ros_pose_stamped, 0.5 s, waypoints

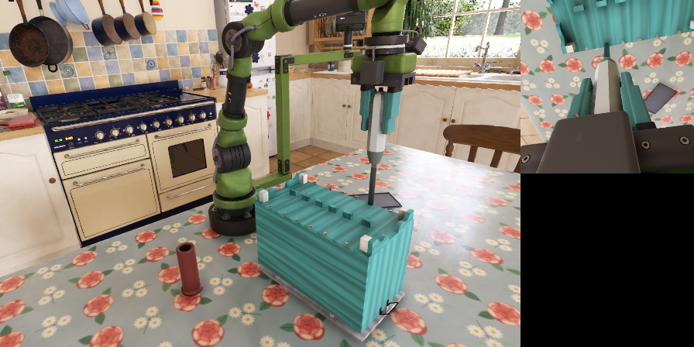R 388 93 350, 1 0 -100, -100 -10 -1, 32. Camera 718 -415 500, -75 53 -39, 59 80 -5
pose: {position: {x: 0.3884, y: 0.0925, z: 0.3502}, orientation: {x: -0.740, y: 0.673, z: -0.002, w: 0.004}}
gripper: {position: 0.0317}

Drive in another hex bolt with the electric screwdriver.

pose: {position: {x: 0.3639, y: 0.0916, z: 0.3683}, orientation: {x: -0.740, y: 0.673, z: -0.001, w: 0.002}}
gripper: {position: 0.0005}
